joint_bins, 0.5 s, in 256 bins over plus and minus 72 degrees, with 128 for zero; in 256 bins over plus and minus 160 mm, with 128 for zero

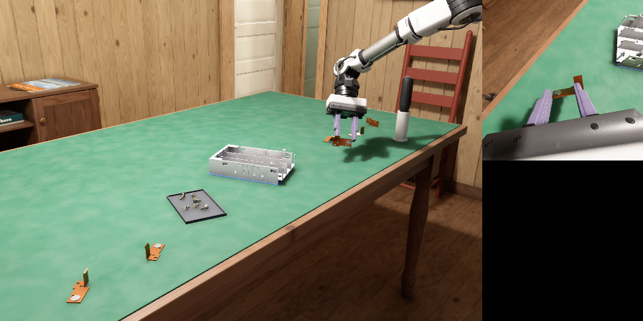R joints -82 100 125 91 111 83 -150, 536 498 835, -36 54 -76, 71 69 14, 39. Torso joints 681. Base. Camera -95 1617 1224, 64 -68 -35, -73 -68 0

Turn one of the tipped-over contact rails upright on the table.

139 118 133 112 135 142 141 79 130 128 128 128
